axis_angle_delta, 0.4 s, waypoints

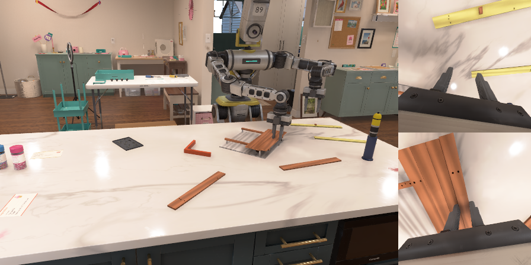R 544 -22 51, 0 0 -100, 73 69 0, 23. L 400 260 143, 0 0 -100, 71 71 0, 54. Base. Camera 1767 -745 559, -91 23 -34, 24 97 2

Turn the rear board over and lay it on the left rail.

right position: 0.0 -0.2 -0.2; rotation: -0.31 0.19 -0.93 0.5; gripper: 1.3
left position: 0.0 0.0 0.0
base: 0.0 0.0 0.0
